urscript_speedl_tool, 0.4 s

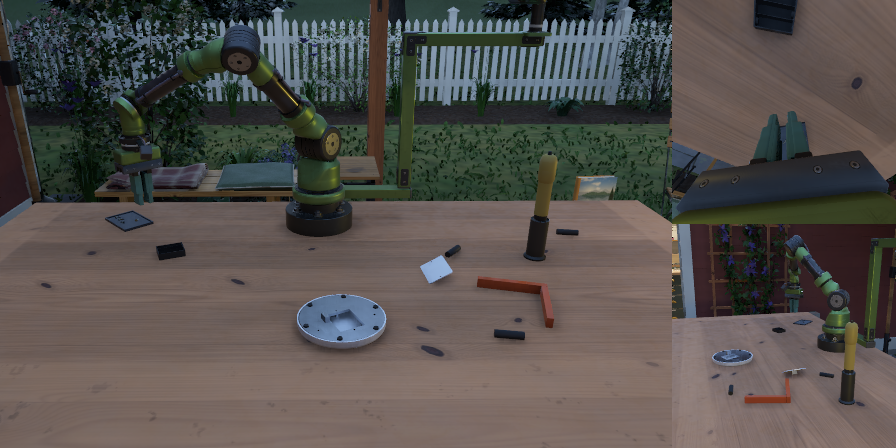R -460 444 1242, 0 100 0, -73 0 -68, 13. Camera 539, 0 38 92, 100 0 0

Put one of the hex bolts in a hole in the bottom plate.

speedl(in_tool([-0.149, -0.015, -0.009, 0.01, 0.01, 0.56]), a=5)
rq_move(221)
